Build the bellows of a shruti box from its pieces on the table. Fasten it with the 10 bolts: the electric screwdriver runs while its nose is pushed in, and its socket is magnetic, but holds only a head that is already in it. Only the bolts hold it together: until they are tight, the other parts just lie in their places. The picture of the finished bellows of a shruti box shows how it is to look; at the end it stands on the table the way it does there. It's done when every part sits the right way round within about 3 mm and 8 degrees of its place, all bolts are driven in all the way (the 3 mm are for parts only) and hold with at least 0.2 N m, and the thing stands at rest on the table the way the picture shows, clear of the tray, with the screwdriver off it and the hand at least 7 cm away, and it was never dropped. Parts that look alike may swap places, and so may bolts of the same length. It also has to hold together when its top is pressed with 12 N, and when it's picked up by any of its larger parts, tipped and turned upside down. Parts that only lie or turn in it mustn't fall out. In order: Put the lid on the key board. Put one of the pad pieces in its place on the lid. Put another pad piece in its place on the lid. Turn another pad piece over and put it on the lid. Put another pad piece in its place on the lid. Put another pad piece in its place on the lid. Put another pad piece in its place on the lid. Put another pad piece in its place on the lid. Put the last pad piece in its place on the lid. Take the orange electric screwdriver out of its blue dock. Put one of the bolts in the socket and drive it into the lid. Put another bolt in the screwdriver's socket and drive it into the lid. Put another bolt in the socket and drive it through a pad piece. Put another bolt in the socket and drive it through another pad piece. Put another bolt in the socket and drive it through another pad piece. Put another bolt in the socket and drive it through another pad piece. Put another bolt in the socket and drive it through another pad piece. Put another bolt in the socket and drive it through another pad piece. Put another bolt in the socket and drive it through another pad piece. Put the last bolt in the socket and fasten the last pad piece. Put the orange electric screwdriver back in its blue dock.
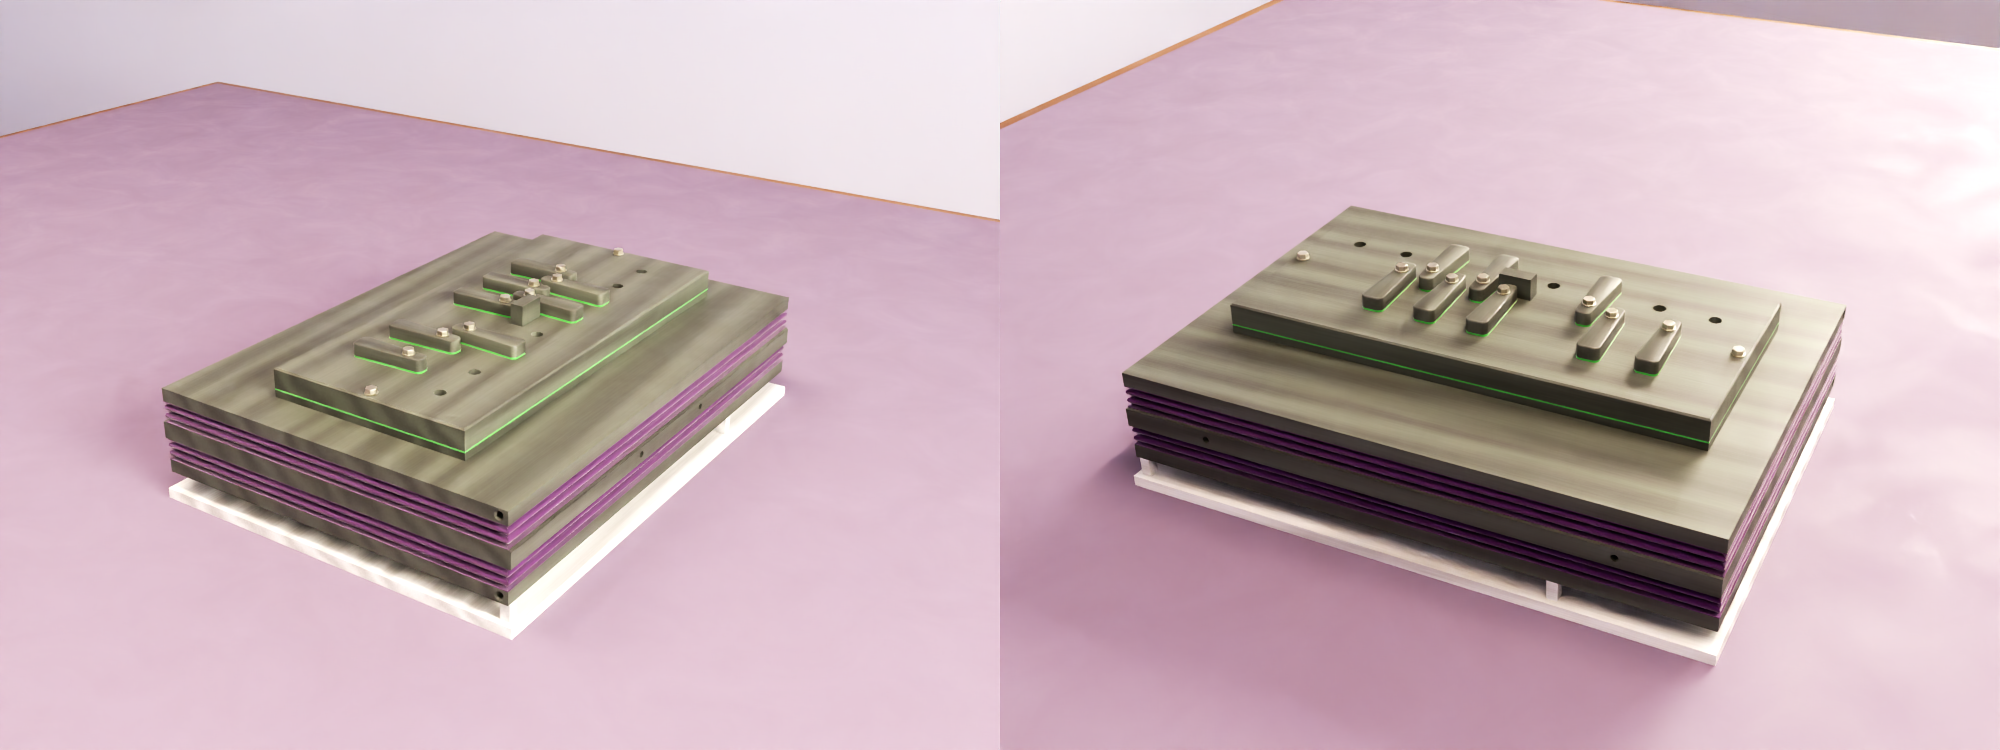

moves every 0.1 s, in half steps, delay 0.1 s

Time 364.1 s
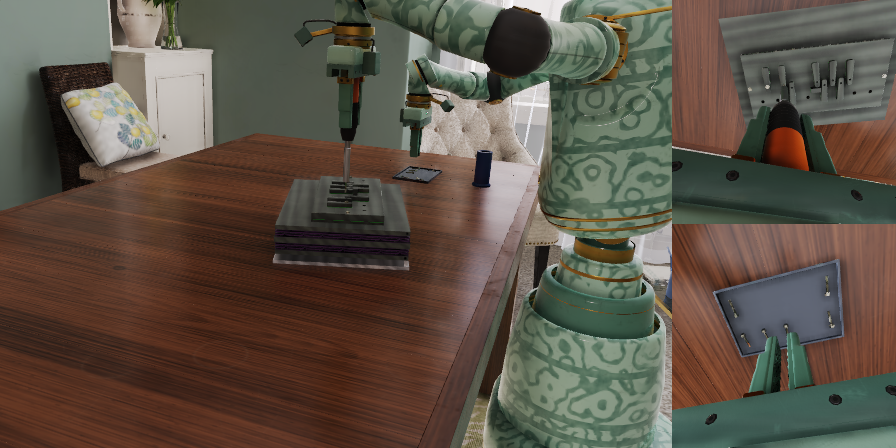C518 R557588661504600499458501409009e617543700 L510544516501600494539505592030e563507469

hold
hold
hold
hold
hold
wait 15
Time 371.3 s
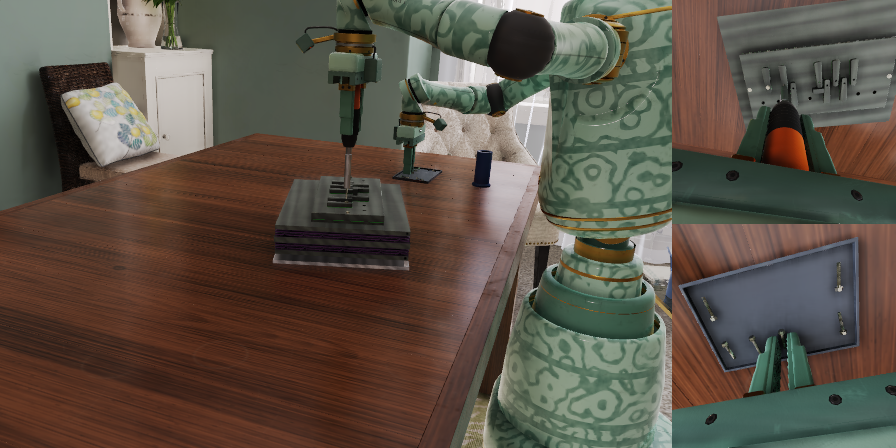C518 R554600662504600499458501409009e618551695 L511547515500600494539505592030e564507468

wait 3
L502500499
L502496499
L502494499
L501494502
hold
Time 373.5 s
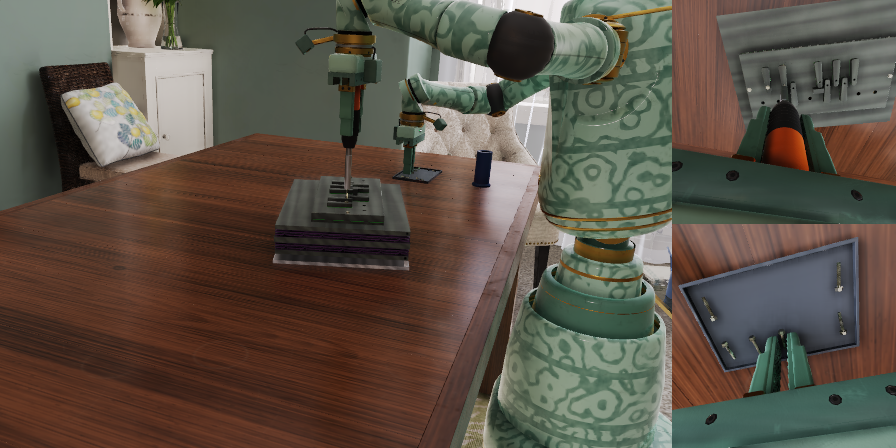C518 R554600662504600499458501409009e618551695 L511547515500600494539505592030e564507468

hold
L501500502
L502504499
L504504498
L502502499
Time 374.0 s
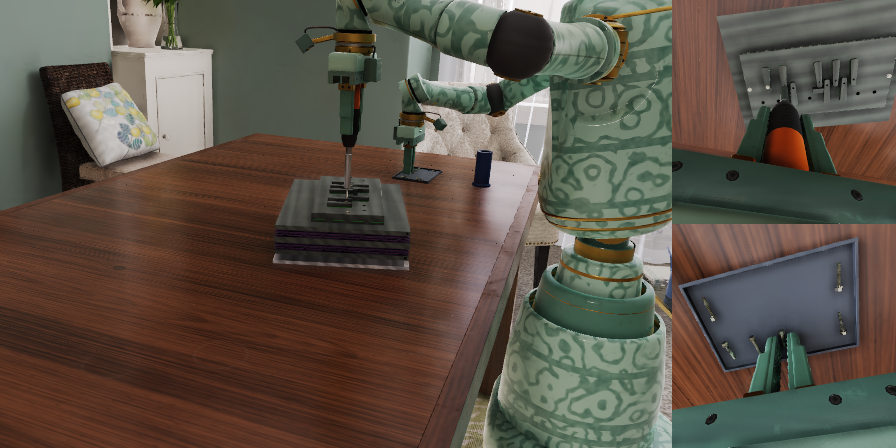C518 R554600662504600499458501409009e618551695 L511547515501600494539505592030e564507468

hold
hold
L502498499
hold
hold
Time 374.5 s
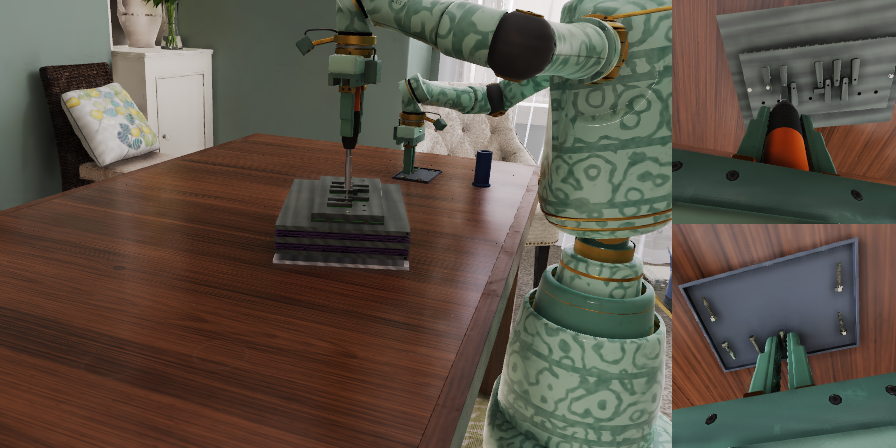C518 R554600662504600499458501409009e618551695 L511547515500600494539505592030e564508468

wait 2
L500502500
L501506502
L503510501
L503512501
L502512499
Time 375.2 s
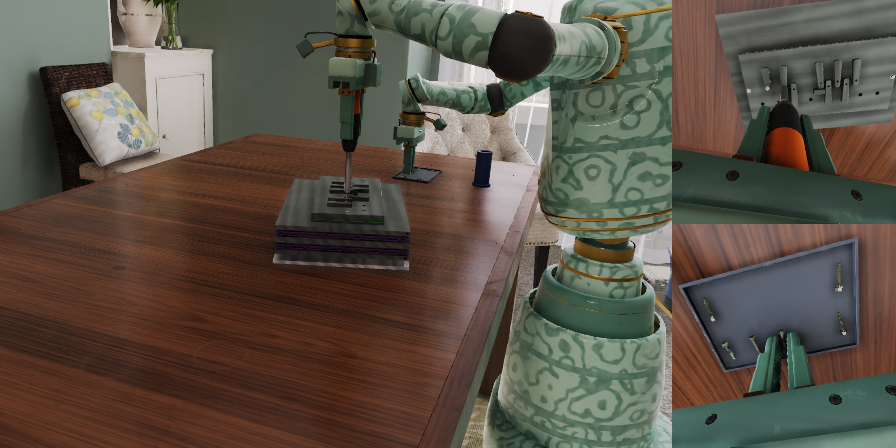C518 R554600662504600499458501409009e618551695 L511549515501600494539505592030e564508468

L500514500
hold
L500506500
hold
L504506498
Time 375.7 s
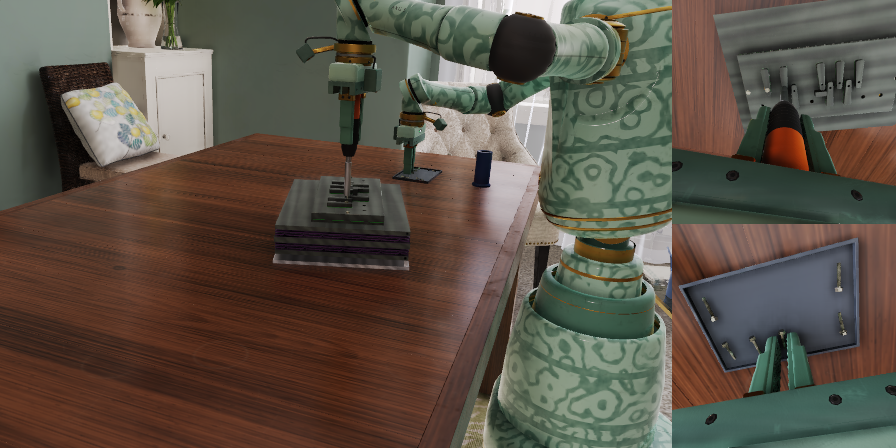C518 R554600662504600499458500409009e618551695 L511551516500600494539505592030e564508467

L503508497
hold
L501508497
hold
hold
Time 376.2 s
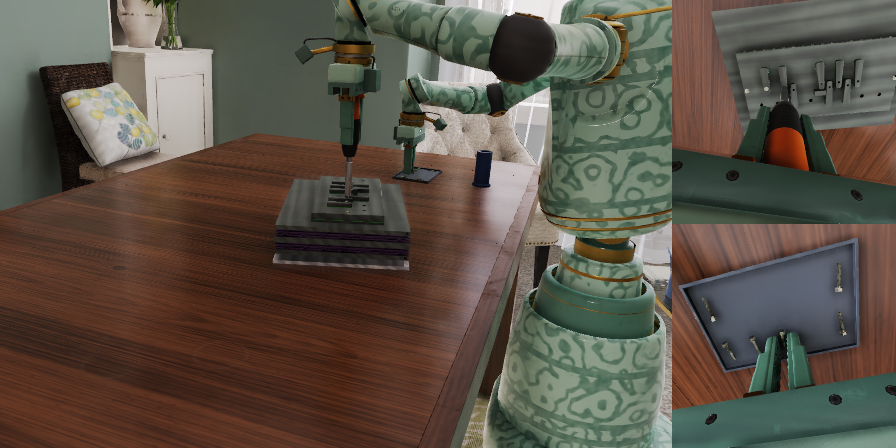C518 R554600662504600499458501409009e618551695 L511551515502600494538505592030e564508468

L501508497
L501510497
hold
hold
hold
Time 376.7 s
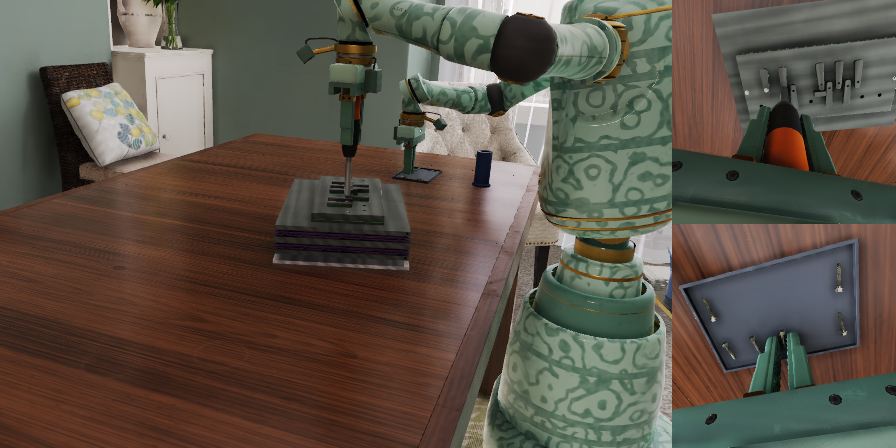C518 R554600662504600499458500409009e618551695 L511551515500600494539505592030e565509467

hold
hold
Le496518502
Re502502499
Le498510501
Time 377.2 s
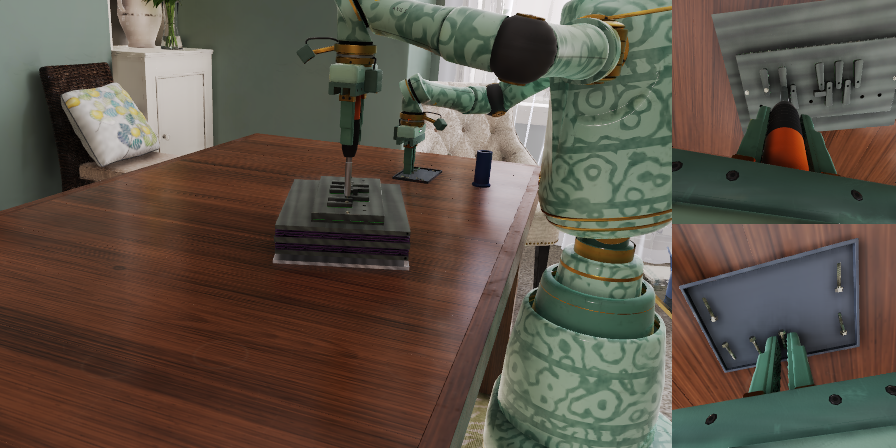C518 R554600662504600498458500409009e618551695 L511551515500600494539505592030e564510467

Re504498494
Le500508500
hold
L502510499
hold
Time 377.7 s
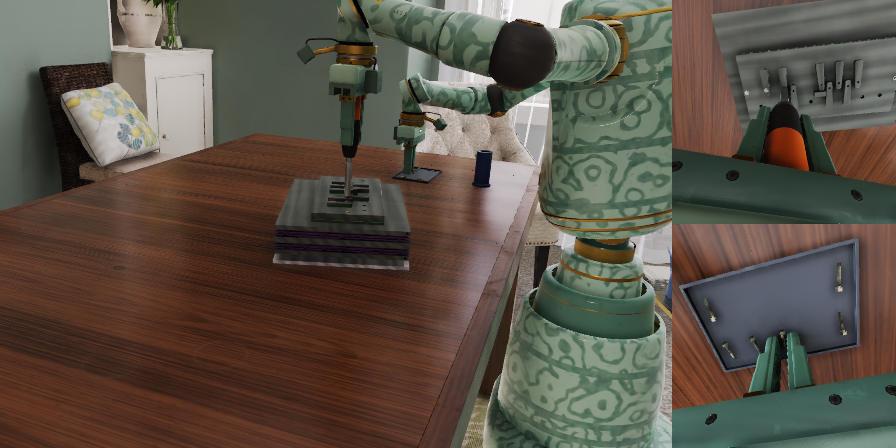C518 R554600662504600499458500409009e618551695 L511551515500600495539505592030e564511467

hold
hold
hold
L501508497
hold
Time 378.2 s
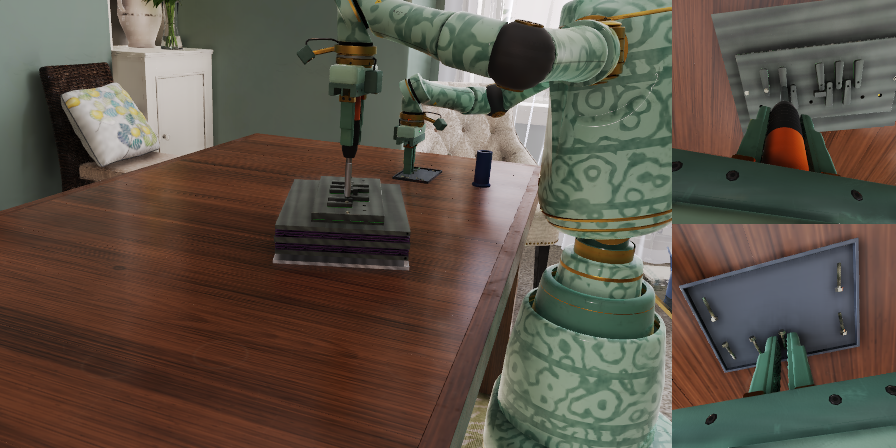C518 R554600662504600499458500409009e618551695 L511551515500600494539505592030e564511467

L502508499
hold
hold
L501508497
hold
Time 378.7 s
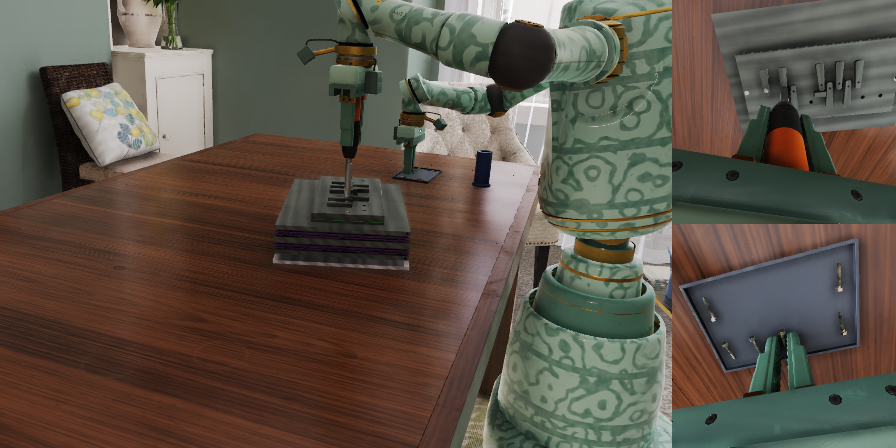C518 R554600662504600499458500409009e618551695 L511552515500600494539505592030e564511467

hold
L502508499
hold
hold
hold
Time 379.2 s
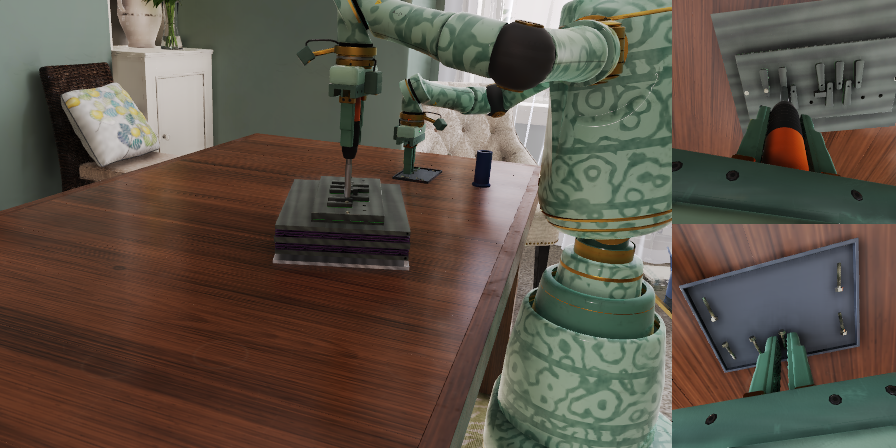C518 R554600662504600499458500409009e618551695 L511552515500600494539505592030e564511467

L502508499
hold
hold
L501508497
R500502500500500500491
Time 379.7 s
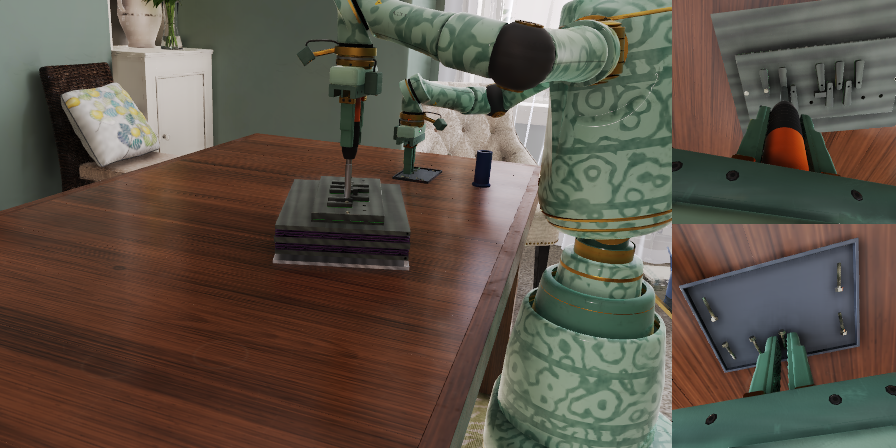C518 R554600662504600499458500409009e618551695 L511552515500600494539505592030e564511467

hold
L502508499
R501486497
R500466496
R490454487491512504500 L501508497
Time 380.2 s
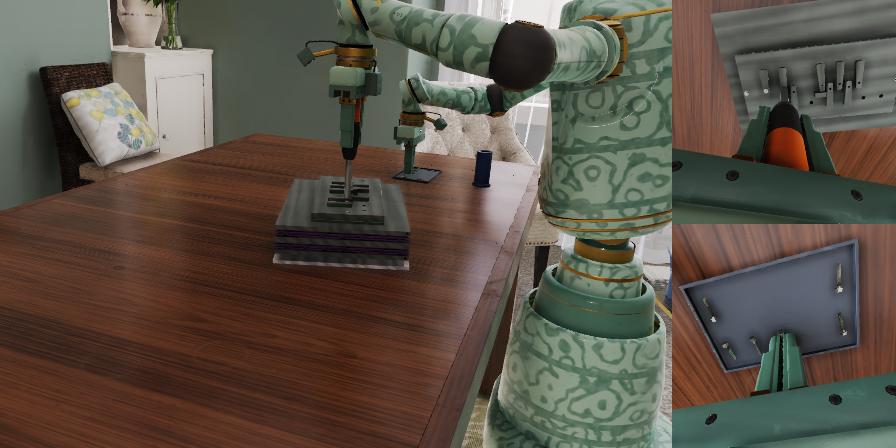C518 R554599662504600499458500409002e617550696 L511552515500600494539505592030e564511467

R479454472475528509500
R468464459466540511500
R465476452459544512500
R463480448456546509500
R463480447452546506500 L502508499
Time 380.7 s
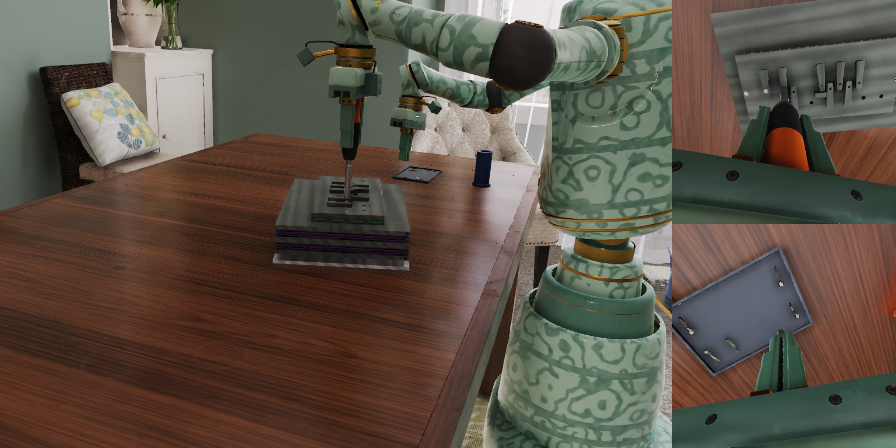C518 R548590652492596474434475429002e618551696 L511552515500600495539505592030e564511467

R464478446451546503500
R463478448450544501500e513534475
R464478450448542497500
R465478452447540493500
R467480451446536492500
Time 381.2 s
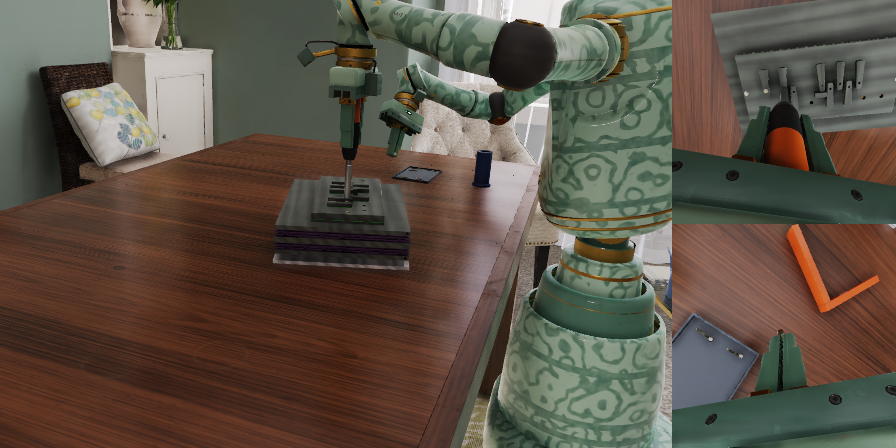C518 R540585640477579443416455471002e620557691 L511552515500600494539505592030e565511467

R467478451445534490500 L499510498
R468478449443530486500
R466478449442528484500 L502508499
R465480452443524482500
R466478454443522480500
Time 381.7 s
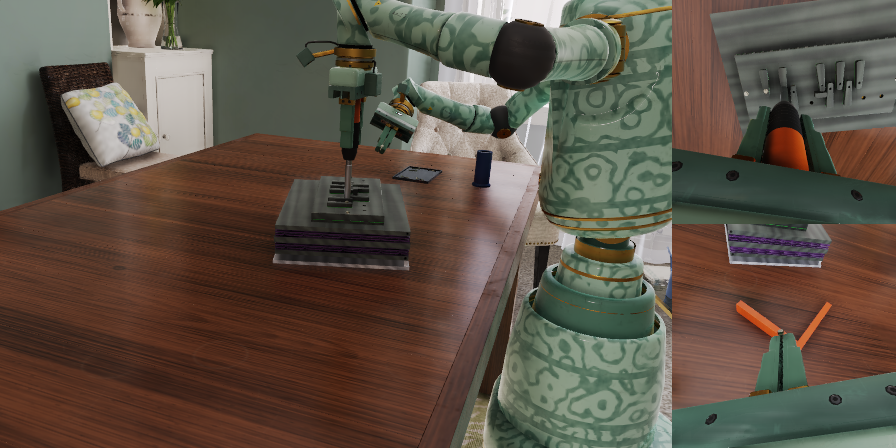C518 R530579625462544418409466524002e621567680 L511552515500600494539505592030e564511467

R472480458445518481500
R477484464451512483500
R481486473461508487500
R486490480474504490500
R490494487481502493500
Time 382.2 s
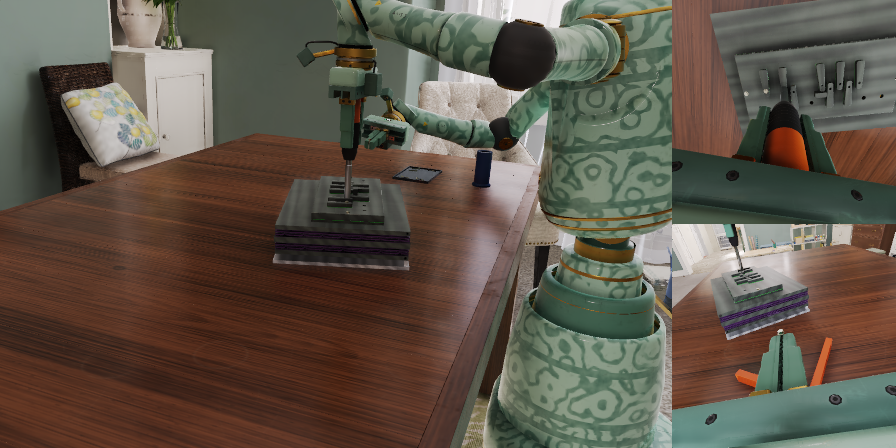C518 R524574615457513411410495543002e619572670 L511552515500600494539505592030e564511467

R494496492487502495500
R496498495492502497500
R498496495
R498498495497500499500
hold
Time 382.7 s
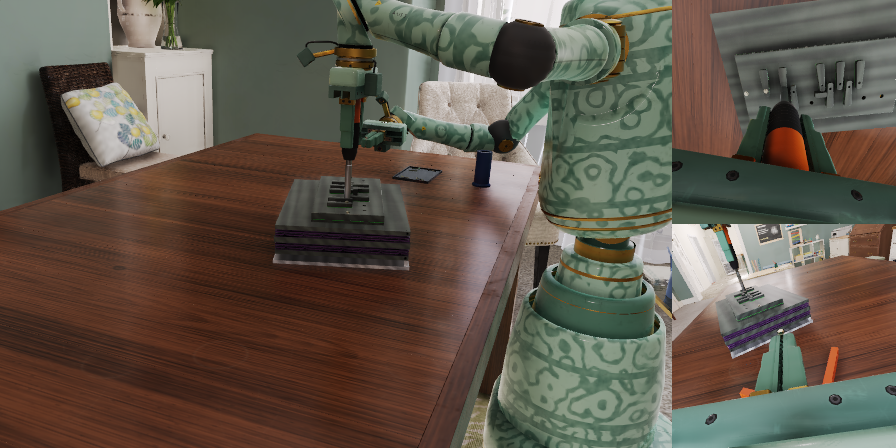C518 R523573613456506411410502544002e618572668 L511552515500600494539505592030e564511467

R500500500
hold
hold
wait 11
L502500499
L502488499
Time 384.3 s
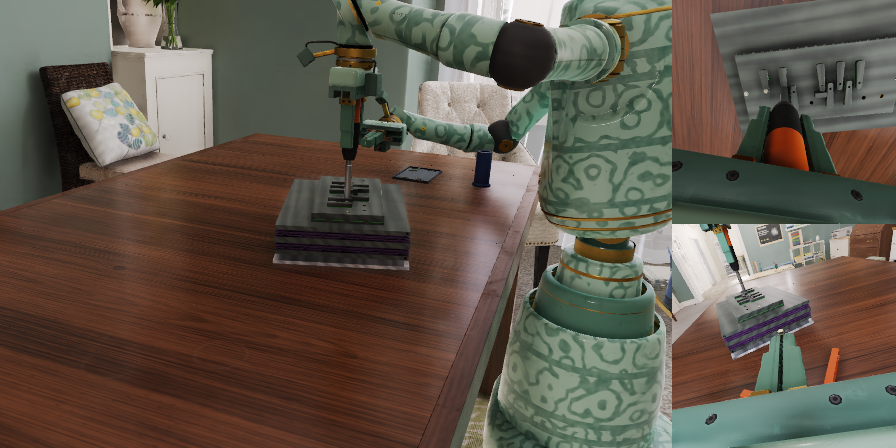C518 R523573612456506410410502544002e618572668 L511552515500600494539505592030e564511467

L504476498
L504464498
L505454522
L507458554
L509468584
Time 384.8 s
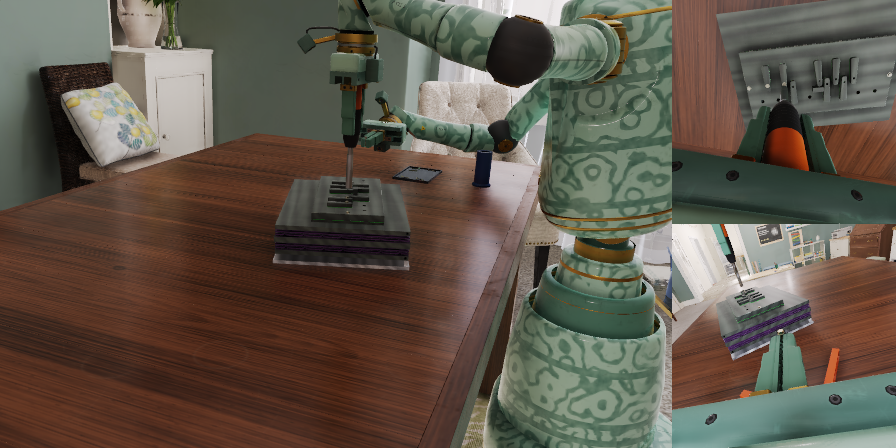C518 R522573612456506410410502544002e618572668 L512546517500600494539505592030e563509469

L514478599
L516484603
L513486602
L512488600
L512488600
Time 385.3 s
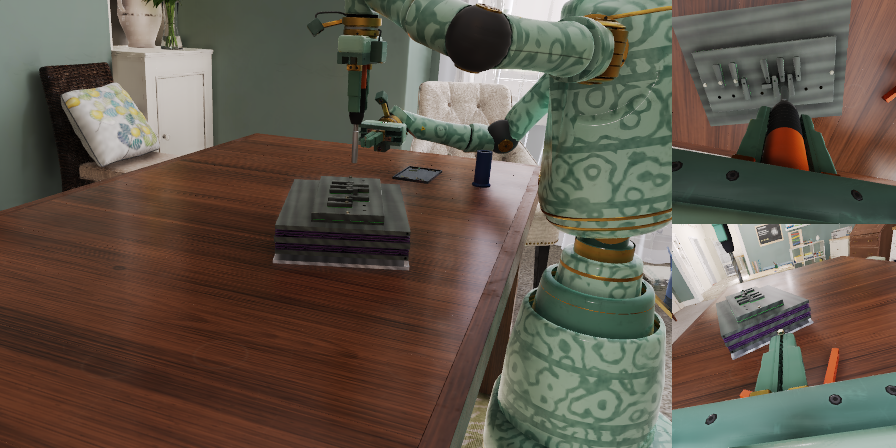C518 R522573612456506410410502544002e618572668 L515540544501600494539506592030e549505484

L512488600
L510486601e460490577
L514488603
L517488606
L517486606
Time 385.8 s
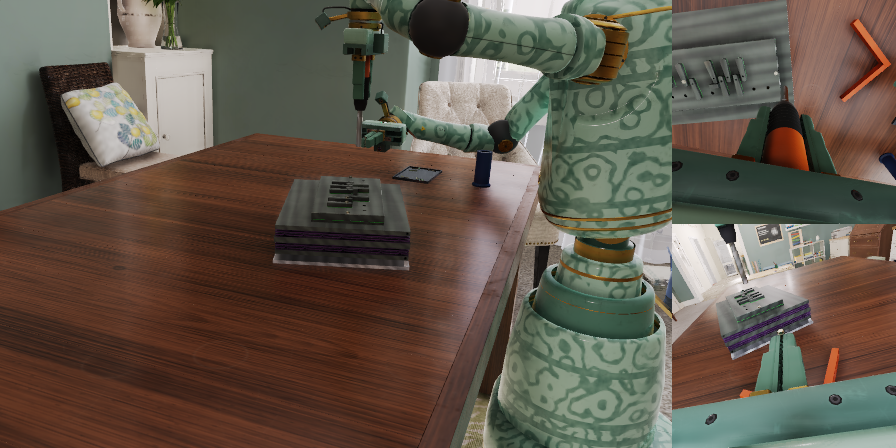C518 R522573612456506410410502544002e618572668 L517538568501600494539506592030e541502501

L515484605
L513486606e485490597
L511488607
L510494601
L509498593
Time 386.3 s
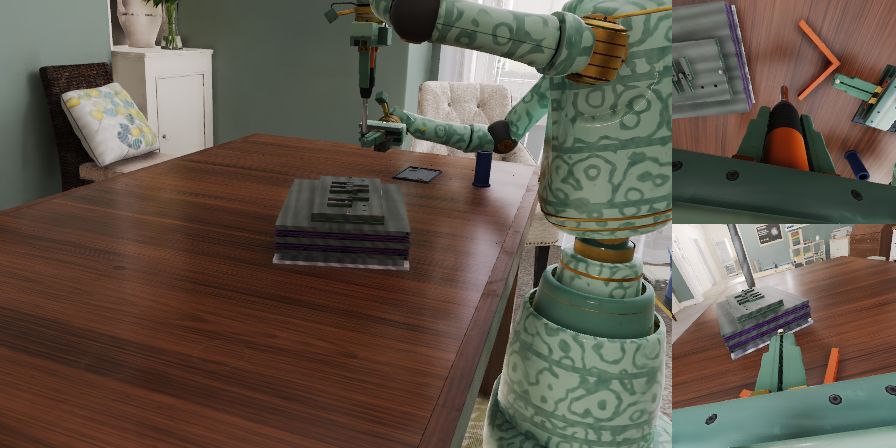C518 R522573612456506410410502544002e618573668 L521535598501600493539506592030e536497531

L509502573
L507502554
L505500535
L503496525
L503496516
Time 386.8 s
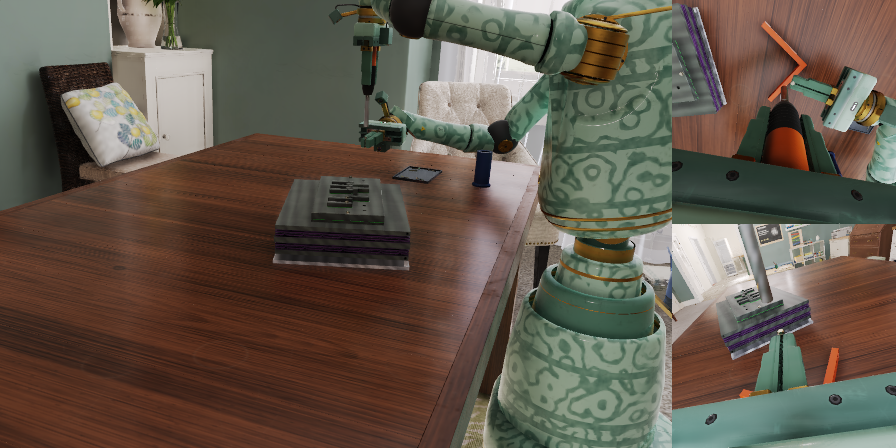C518 R522573612456506410410502544002e618573668 L523535613501600494539506592030e537497543

L502496510
hold
hold
hold
L503498501
hold
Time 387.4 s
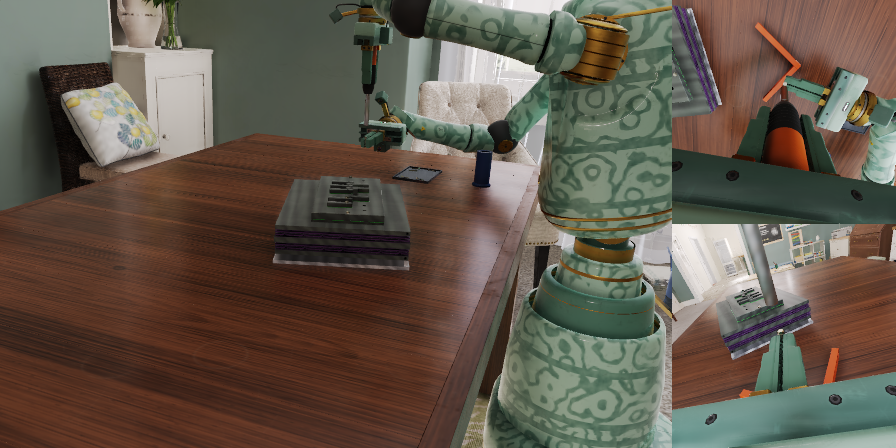C518 R522573612456506410410502544002e618573668 L523535616500600494539505592030e538496545

hold
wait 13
R501492497
R498482496
R498476496
R499474498
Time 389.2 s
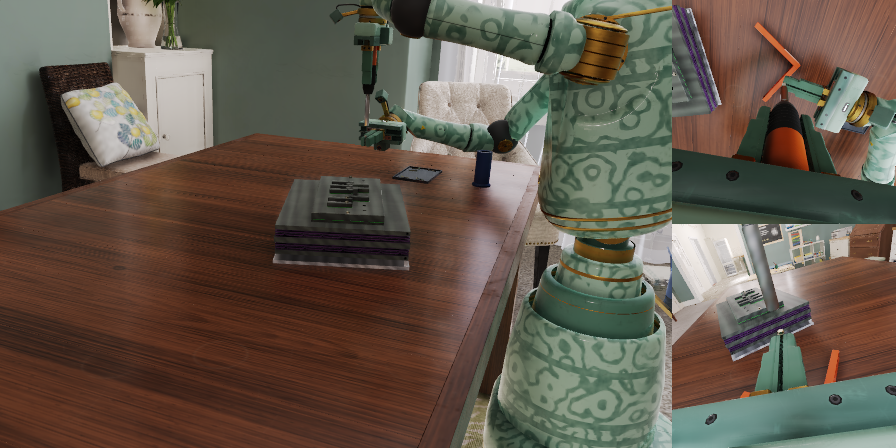C518 R522571612456506410410502544002e618572668 L524535616500600494539505592030e538496546

R502478499
R502482499
R502486499
R503486501
R503484501
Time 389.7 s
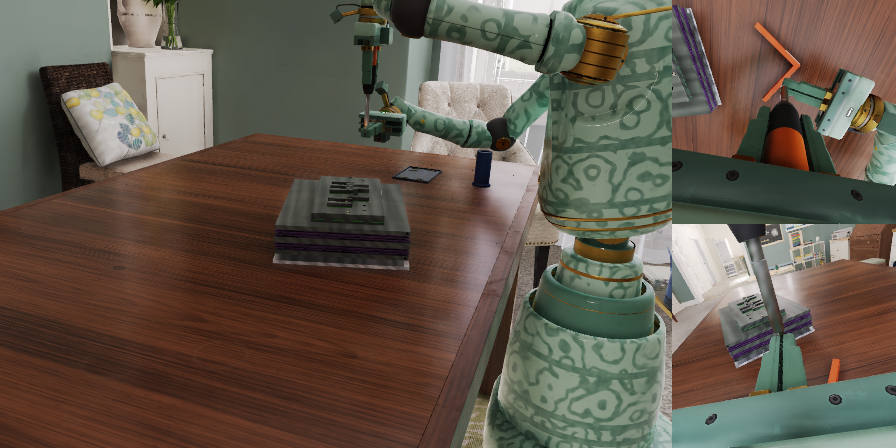C518 R522566612456506410410502544002e617571670 L524535616500600494539505592030e538496546

R501482502
R501480502
R502480499
L501504497
hold
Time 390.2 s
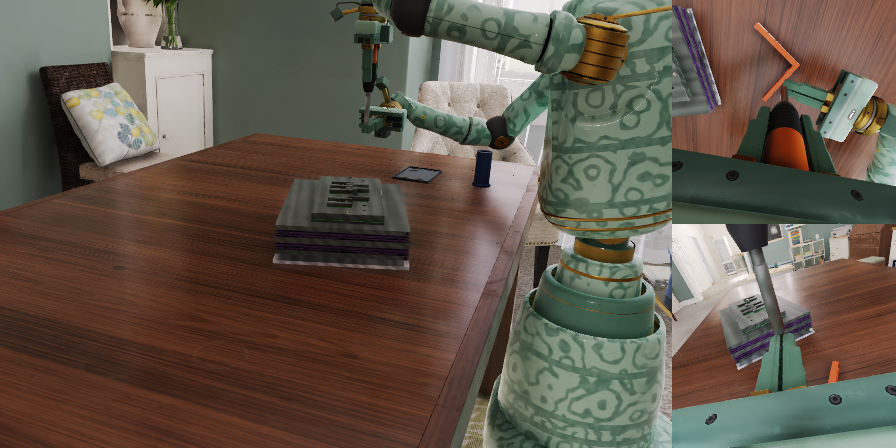C518 R522564612456507411410502544001e617570671 L524534616500600494539505592030e538496546

hold
R499500498
R499504498
R502506499
R502504499
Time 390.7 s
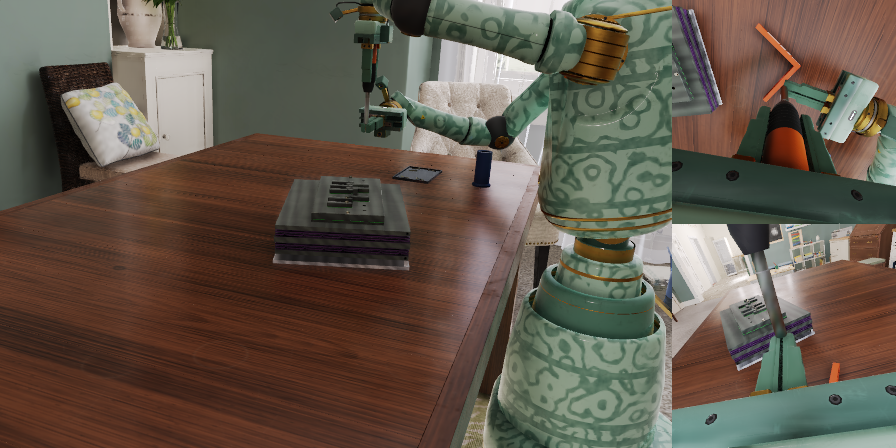C518 R522564612456506410410502544001e617570670 L523534616500600494539506592030e538496546

hold
hold
hold
hold
hold
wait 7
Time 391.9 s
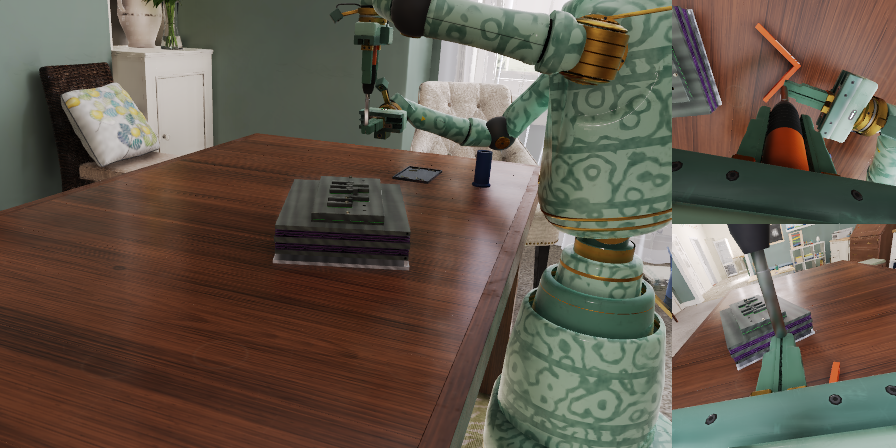C518 R522565612456506410410502544000e617571670 L523535616500600494539506592030e538496545

hold
hold
hold
hold
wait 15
R500498500500500500514
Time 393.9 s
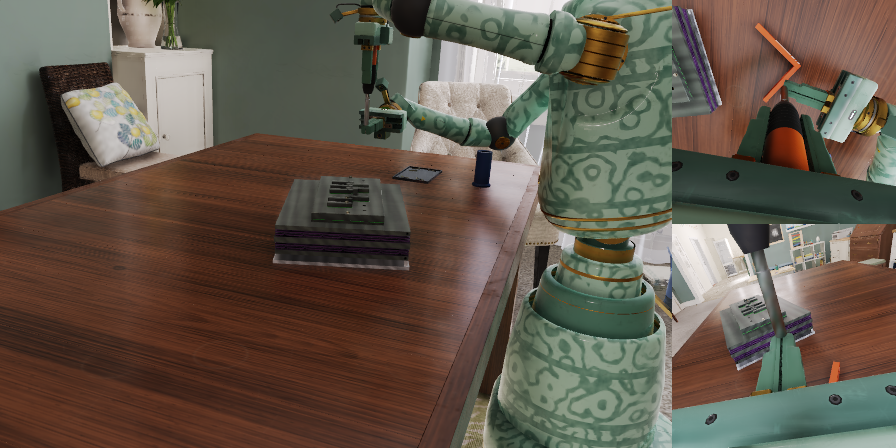C518 R522565612456506410410502544000e617571670 L523535616500600494539506592030e538496545

hold
hold
R502500499
R503500503
R512498517
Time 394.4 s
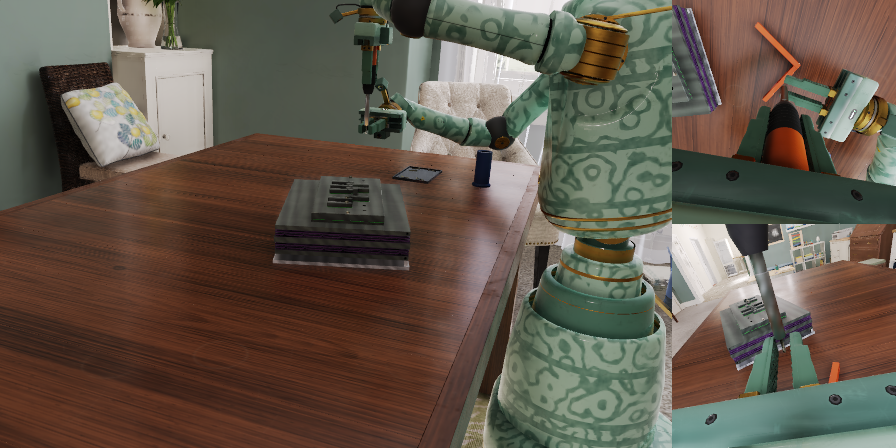C518 R522565612456506410410502544015e617571670 L524535616500600494539505592030e538496545

R520496535503500501495
R531498554513498505500
R538506564526496510500 L501496497
R537516558541492517500 L500492480
R533524544552488523500 L498488457e493502459
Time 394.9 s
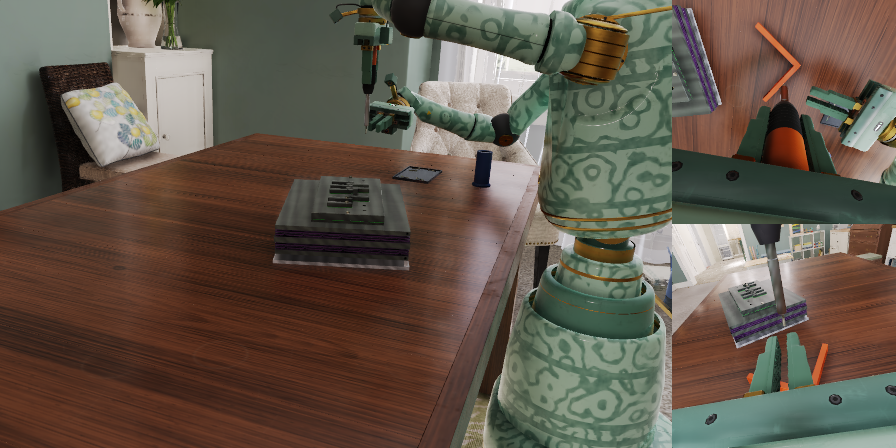C518 R529566626457519412410488541009e623568681 L523535615500600494539506592030e538496544

R534526535557484525500 L495490426
R534524535556480523500 L492496405
R534524535556478521500 L489500398
R534526535557474518500 L488500396
R535526539556472516500 L489500393
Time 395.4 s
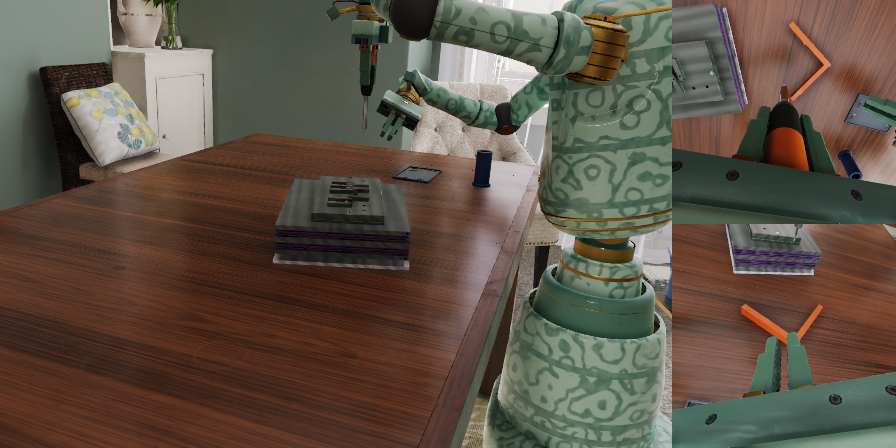C518 R537573635464550421410458514009e626563689 L521534595500600495539505592030e536497527

R536524541555468515500e500474524 L491500388e515514403
R538524540551466512500 L490500386
R536524541551464510500 L489498384
R535524543549460506500 L488498387
R533522544550458504500 L487498389
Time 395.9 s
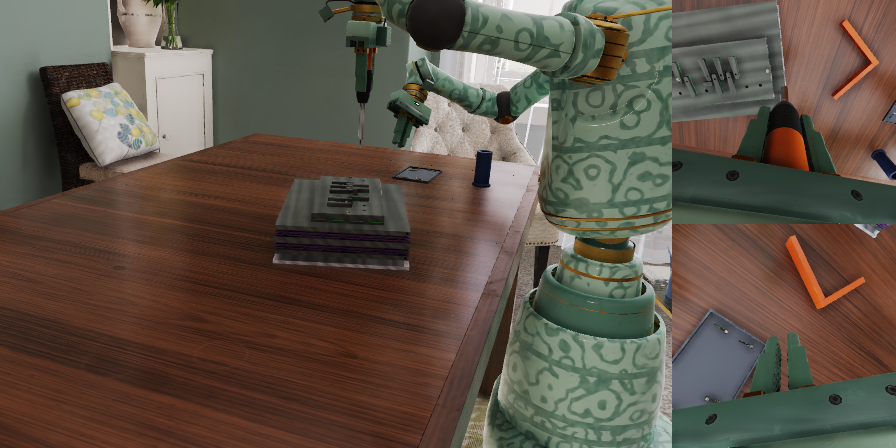C518 R546580647476580444419452465009e626556696 L518534566500600495539505592030e541500501

R533520544547458503500 L486498392
R536518545546456499500 L489496393
R538516544544454495500 L492496394
R536514541543454494500 L492500396
R531514534536460492500 L489512404
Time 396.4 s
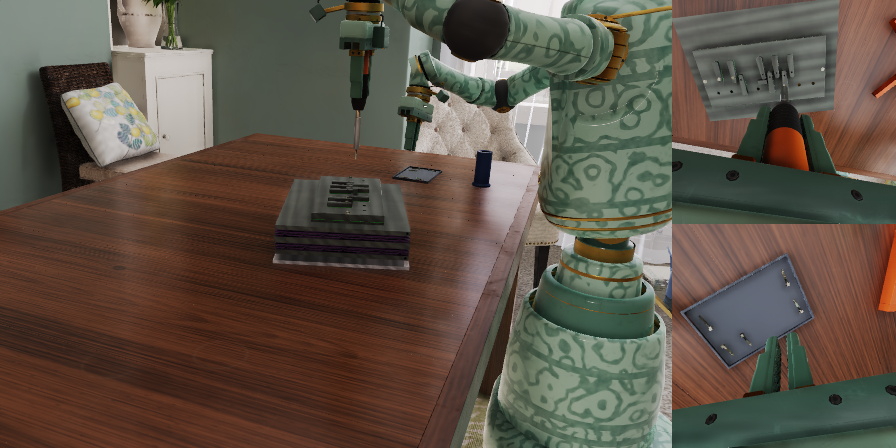C518 R555585661494598479447479418009e624547701 L514535535500600495539505592030e554503478

R526512528529466491500 L489524417
R521510521520474491500 L492528440
R516506517515482493500 L497528460
R512504512509490496500 L500522476
R509502509507492497500 L502514484
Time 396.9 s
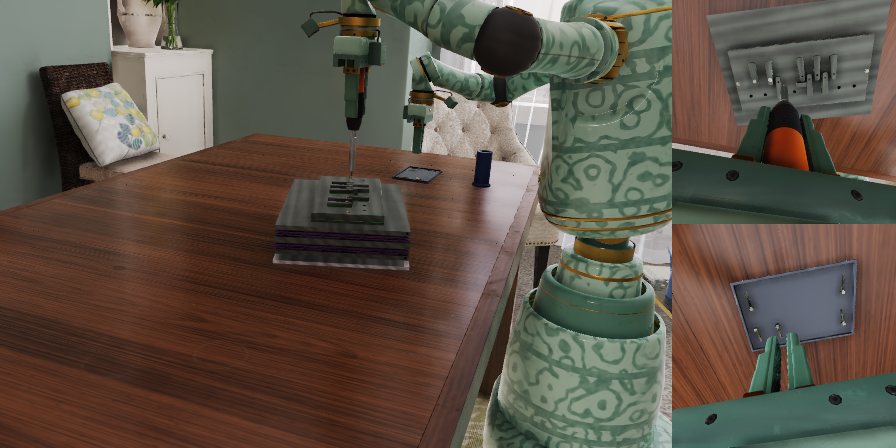C518 R560587666503600497465498406009e623545702 L513542521501600494539505592030e561507470

R506502504 L501508488
R504502500504496498500 L500506491
hold
R502500499
hold
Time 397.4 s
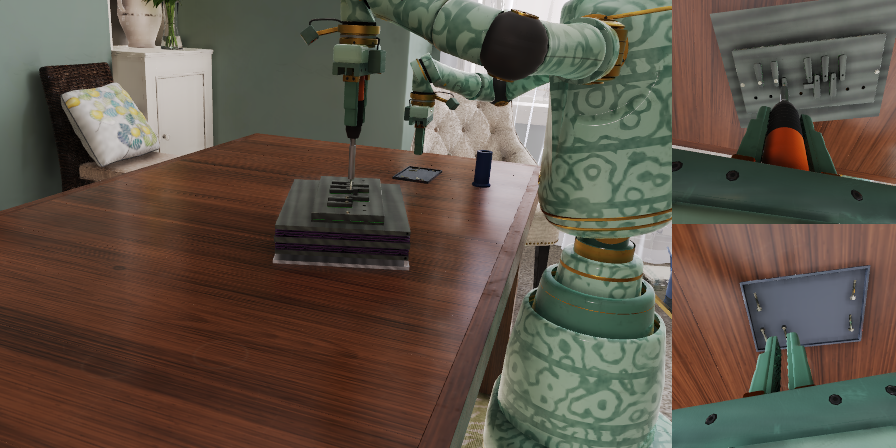C518 R560588666504600499468501405009e622544702 L512543519501600494539505592030e562508469

hold
hold
hold
hold
hold
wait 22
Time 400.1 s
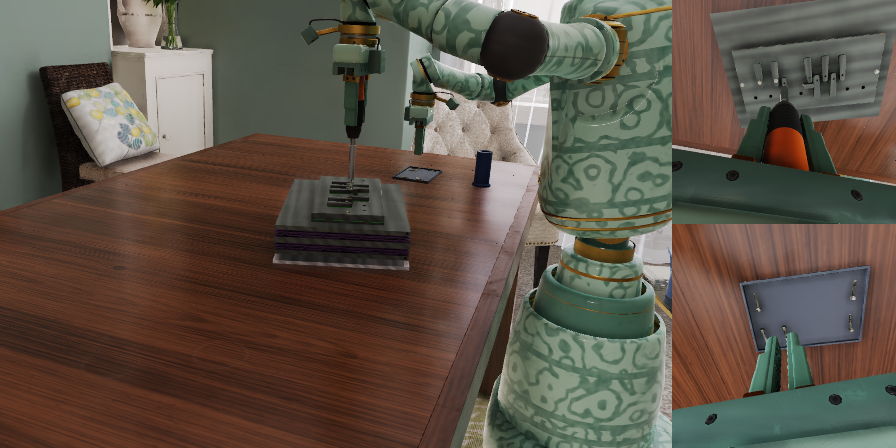C518 R560588666504600499468501405009e622544702 L512543519501600494539505592030e562508469

hold
hold
hold
hold
hold
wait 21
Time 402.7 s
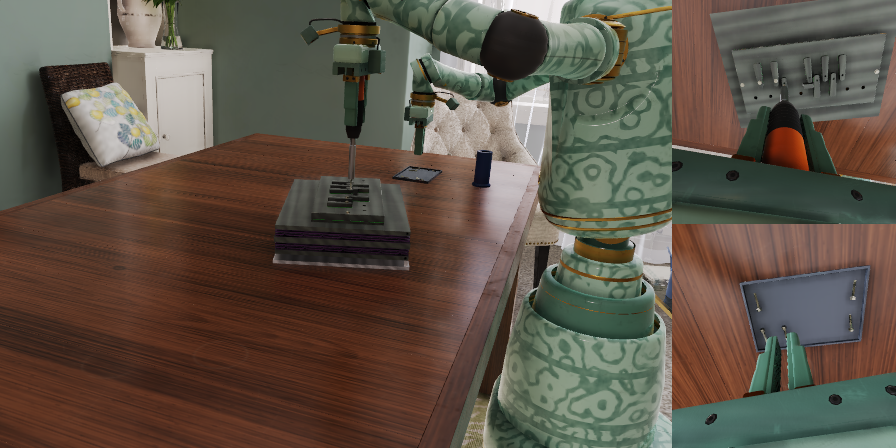C518 R560588666504600499468501405009e622544702 L512543519501600494539505592030e562508469

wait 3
R498506501 L500500500
R491522504 L500504500
R485536505e500530480 L501506502
R485542505 L503506501
R490536502 L503504501
R496526502 L502502499
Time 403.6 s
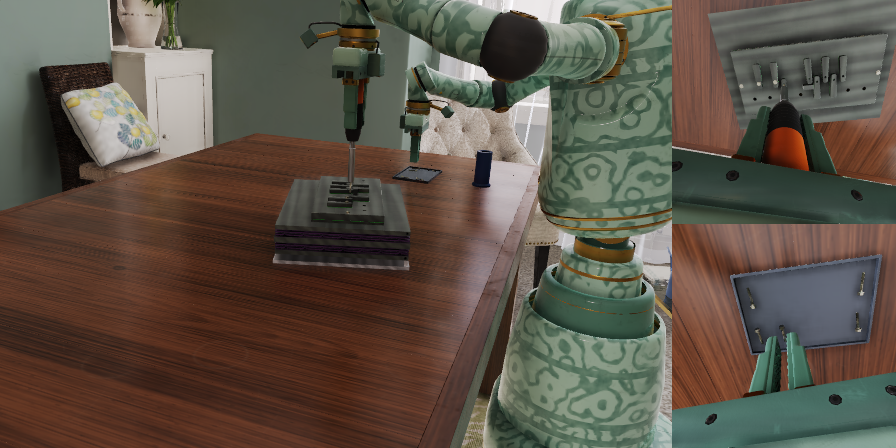C518 R557595667505600499468501405009e622550698 L512545519501600494539505592030e562508469

R498516501 L502502499
R500514500 L501504497
R500510500 L502504499
R501508502 L500502500
R501504502 L500502500
